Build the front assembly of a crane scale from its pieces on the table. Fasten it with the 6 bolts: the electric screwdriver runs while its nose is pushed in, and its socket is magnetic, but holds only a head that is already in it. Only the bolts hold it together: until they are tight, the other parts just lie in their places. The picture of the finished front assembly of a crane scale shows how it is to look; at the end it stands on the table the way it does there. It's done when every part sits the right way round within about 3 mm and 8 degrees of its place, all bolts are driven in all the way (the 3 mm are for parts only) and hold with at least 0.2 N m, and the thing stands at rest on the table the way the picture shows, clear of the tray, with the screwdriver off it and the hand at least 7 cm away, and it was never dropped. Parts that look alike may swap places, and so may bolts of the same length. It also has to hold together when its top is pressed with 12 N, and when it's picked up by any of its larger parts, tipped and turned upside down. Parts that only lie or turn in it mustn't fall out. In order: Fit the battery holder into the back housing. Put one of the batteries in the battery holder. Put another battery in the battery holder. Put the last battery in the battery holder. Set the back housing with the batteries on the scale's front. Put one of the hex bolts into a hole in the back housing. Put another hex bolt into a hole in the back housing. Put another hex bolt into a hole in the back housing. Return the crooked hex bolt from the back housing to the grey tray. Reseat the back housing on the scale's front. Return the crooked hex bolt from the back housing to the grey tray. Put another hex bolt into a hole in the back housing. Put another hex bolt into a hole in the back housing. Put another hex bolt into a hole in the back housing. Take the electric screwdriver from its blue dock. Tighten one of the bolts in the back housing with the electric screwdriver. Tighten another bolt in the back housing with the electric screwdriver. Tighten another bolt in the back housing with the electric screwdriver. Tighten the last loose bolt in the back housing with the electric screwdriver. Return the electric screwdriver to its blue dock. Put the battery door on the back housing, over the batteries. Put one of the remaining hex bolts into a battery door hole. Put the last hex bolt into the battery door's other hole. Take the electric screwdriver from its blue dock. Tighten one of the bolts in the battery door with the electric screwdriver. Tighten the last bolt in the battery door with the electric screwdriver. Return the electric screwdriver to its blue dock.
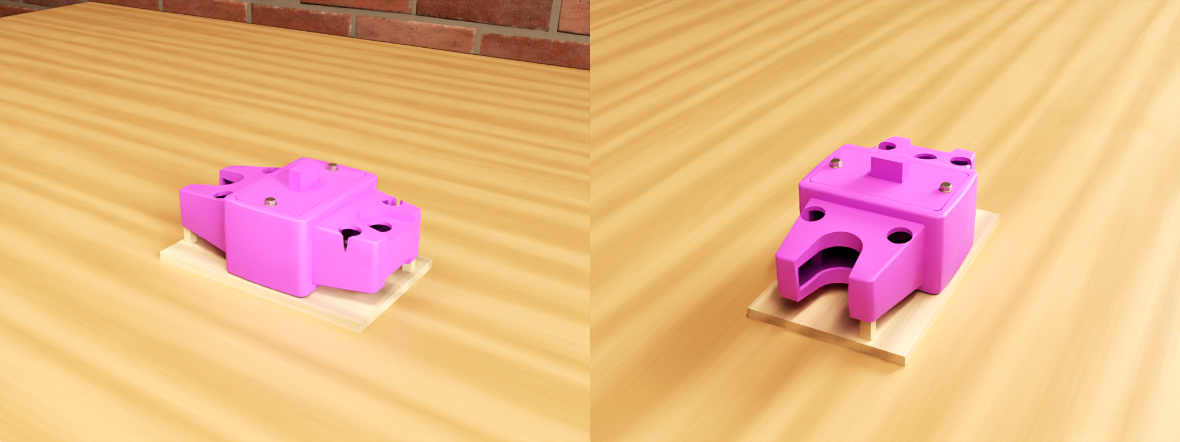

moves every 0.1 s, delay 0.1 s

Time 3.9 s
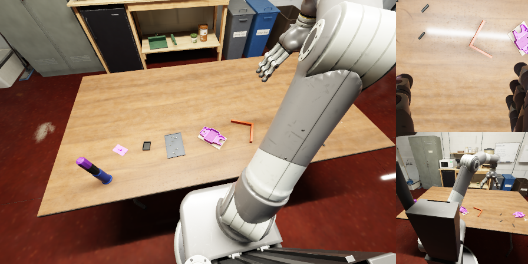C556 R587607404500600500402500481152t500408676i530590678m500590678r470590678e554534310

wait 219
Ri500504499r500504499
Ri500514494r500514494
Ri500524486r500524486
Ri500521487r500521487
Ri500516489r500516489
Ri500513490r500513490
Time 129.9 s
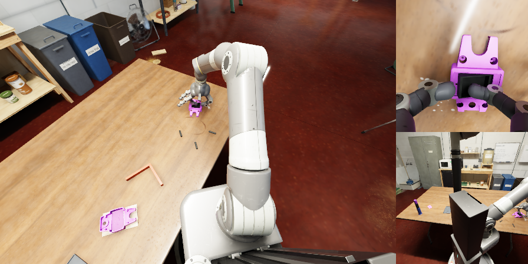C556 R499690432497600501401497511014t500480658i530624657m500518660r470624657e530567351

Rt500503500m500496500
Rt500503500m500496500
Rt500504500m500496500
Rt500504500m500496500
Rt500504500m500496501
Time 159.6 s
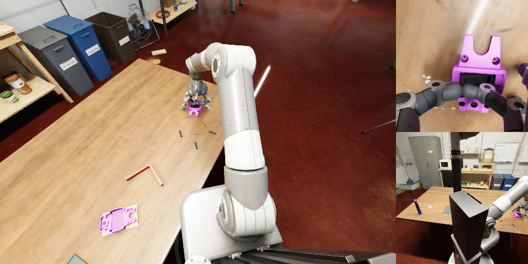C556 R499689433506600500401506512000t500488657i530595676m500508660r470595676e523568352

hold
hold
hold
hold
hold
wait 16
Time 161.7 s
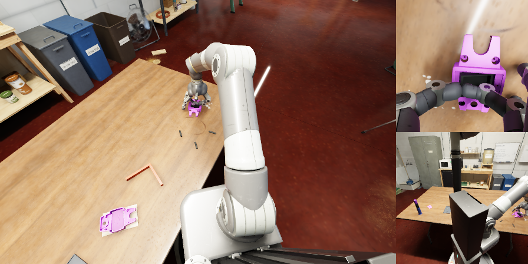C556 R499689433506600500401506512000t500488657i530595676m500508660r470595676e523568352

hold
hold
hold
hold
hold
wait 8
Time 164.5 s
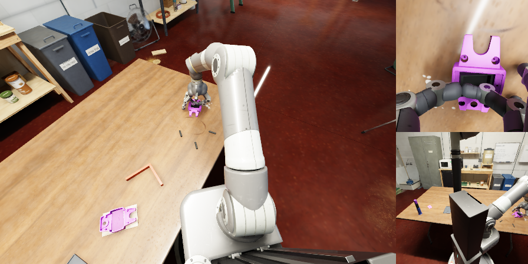C556 R499689433506600500401506512000t500488657i530595676m500508660r470595676e523568352

hold
hold
hold
hold
hold
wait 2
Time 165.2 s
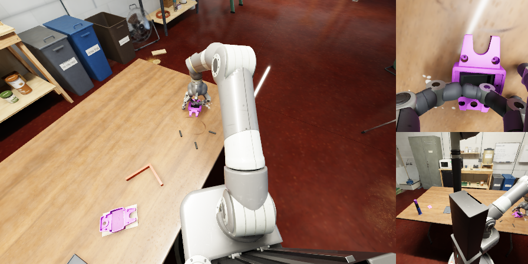C556 R499689433506600500401506512000t500488657i530595676m500508660r470595676e523568352

hold
hold
hold
hold
hold
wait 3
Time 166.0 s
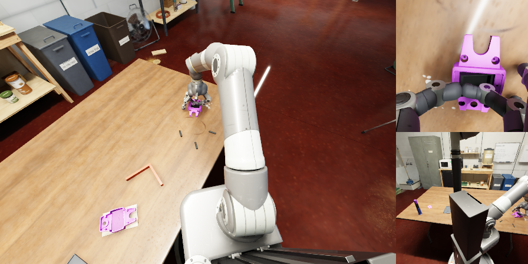C556 R499689433506600500401506512000t500488657i530595676m500508660r470595676e523568352

hold
Rt500502499i500502499m500495497r500502499
Rt500498500i500513493m500501499r500513493
Rt500494501i500521488m500507500r500517491
Rt500492501i500519489m500510501r500521487
Ri500516489m500508501r500518487
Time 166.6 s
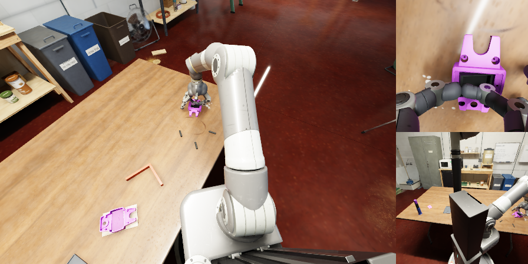C556 R499689433506600500401506512000t500486658i530606670m500510659r470606671e523568352

Rt500496500i500511491r500513490
hold
hold
R501501499i500504497
R502502499
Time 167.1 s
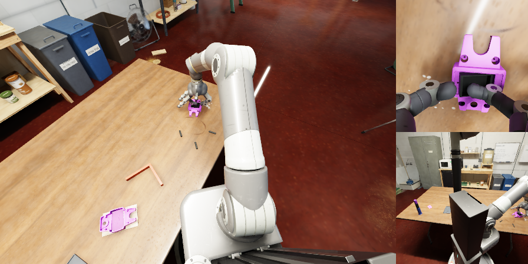C556 R499689433506600500401506512015t500480658i530622659m500518660r470625657e523568352

R502502500i500502498
R503502500
R504501499
R504501499
R503500500
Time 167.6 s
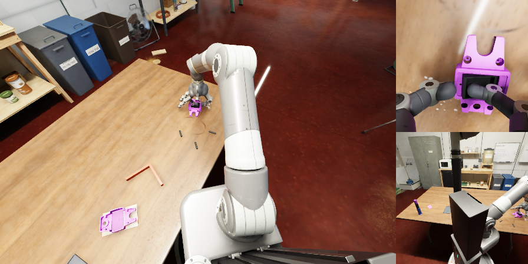C556 R501690432506600500401506513015t500479658i530625657m500518660r470625657e524568352

hold
R500500500
hold
hold
hold
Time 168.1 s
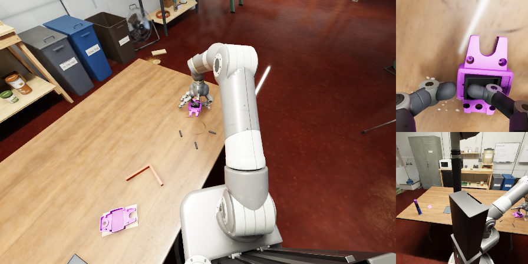C556 R501690432506600500401506512015t500479658i530625657m500518660r470625657e524568352

hold
hold
hold
hold
hold
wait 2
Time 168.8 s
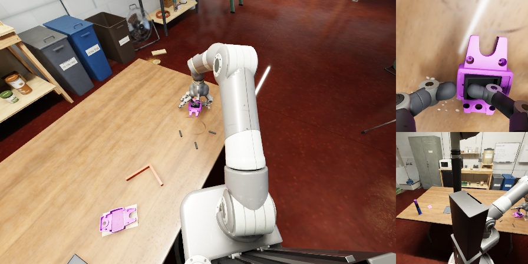C556 R501690432506600500401506512015t500479658i530625657m500518660r470625657e524568352

hold
hold
hold
R500501500
hold
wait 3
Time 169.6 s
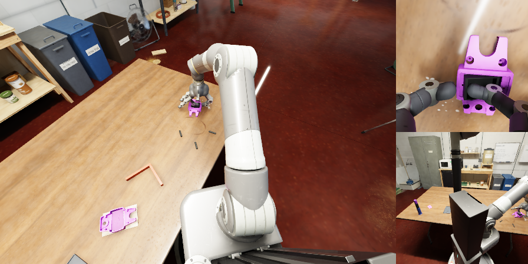C556 R501690432506600500401506512015t500479658i530625657m500518660r470625657e524568352

hold
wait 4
Rt500505500m500495500
hold
Rt500505500m500495500
Rt500504500m500495500
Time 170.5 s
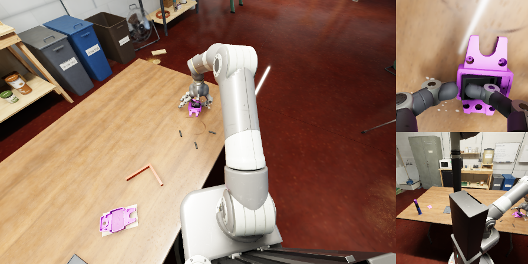C556 R501690432506600500401506512006t500484658i530625657m500513660r470625657e524568352

Rt500504500m500495500
Rt500504500m500495500
Rt500504500
Rt500504500
Rt500501499i500499501m500497498r500499501
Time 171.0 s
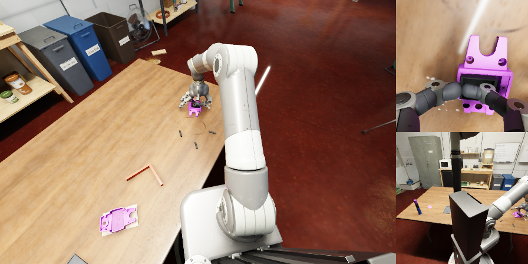C556 R501690432506600500401506512000t500488658i530625657m500509661r470625657e524568352

Rt500502498i500494505m500493497r500496504
Ri500493506r500492507
Ri500492506r500491507
Ri500492506r500492506
Ri500492506r500494505
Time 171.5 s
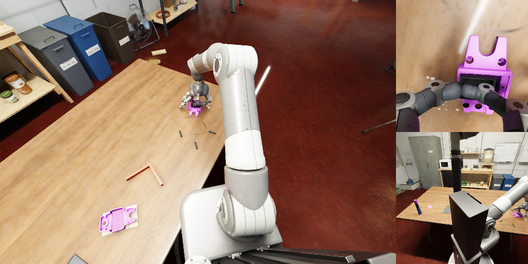C556 R501690432506600500401506512000t500487657i530616664m500507660r470615665e524568352

Ri500492505r500492505
Ri500492505
Ri500492505
Ri500492504r500495503
Rr500494503
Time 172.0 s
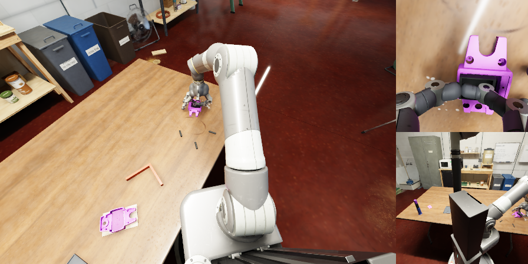C556 R501690432506600500401506512000t500487657i530603672m500507660r470606671e524568352

hold
Rr500496502
hold
hold
hold
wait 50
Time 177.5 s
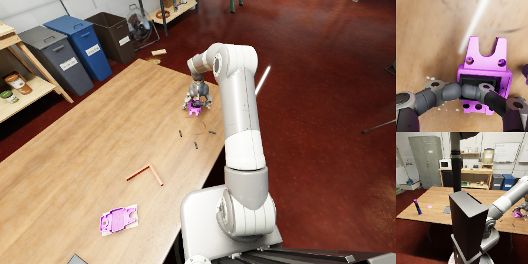C556 R501690432506600500401506512000t500487657i530600673m500507660r470600674e524568352

hold
hold
hold
hold
hold
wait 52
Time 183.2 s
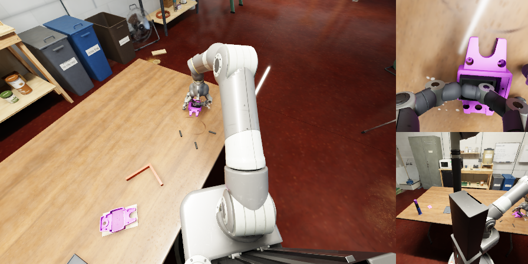C556 R501690432506600500401506512000t500487657i530600673m500507660r470600674e524568352

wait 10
R500501500
R500500500
R500500500
hold
hold
hold
hold
hold
hold
hold
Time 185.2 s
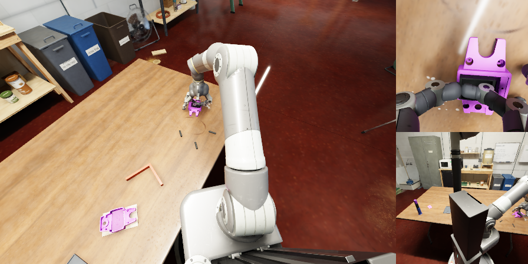C556 R501689432506600500401506512000t500487657i530600673m500507660r470600674e524568352

hold
hold
hold
hold
hold
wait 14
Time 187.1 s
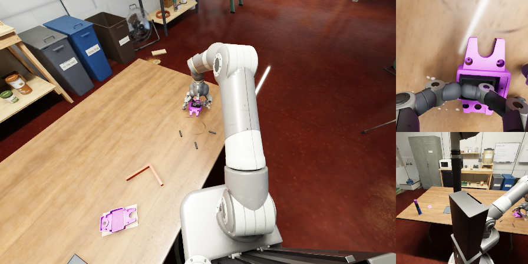C556 R501689432506600500401506512000t500487657i530600673m500507660r470600674e524568352

hold
hold
hold
hold
hold
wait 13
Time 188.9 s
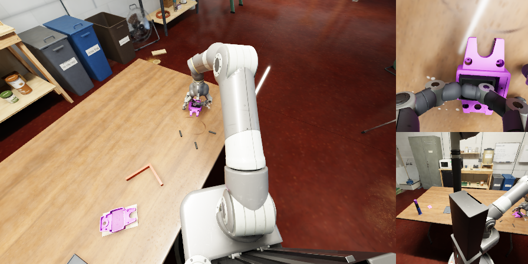C556 R501689432506600500401506512000t500487657i530600673m500507660r470600674e524568352

hold
hold
hold
hold
hold
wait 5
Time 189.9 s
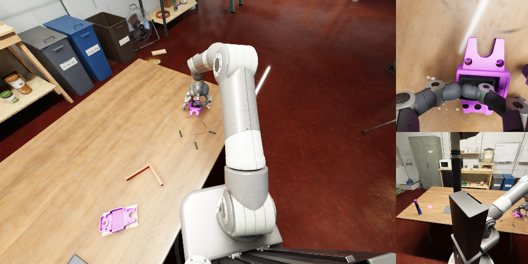C556 R501689432506600500401506512000t500487657i530600673m500507660r470600674e524568352

hold
hold
hold
hold
hold
hold
